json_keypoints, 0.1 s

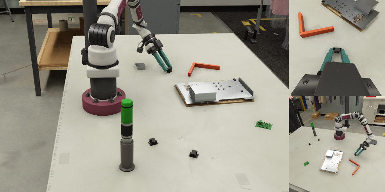R 304 307 781, 50 -51 -70, -71 -70 0, 27. Camera 1 -1324 1496, 11 88 -47, 99 -11 2
{"arm": {"points": [243.9, 368.0, 865.5, 320.4, 323.4, 781.3, 287.3, 290.7, 781.4]}}

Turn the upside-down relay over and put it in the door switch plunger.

{"arm": {"points": [244.0, 368.0, 865.6, 317.7, 320.6, 781.4, 290.3, 293.5, 781.5]}}
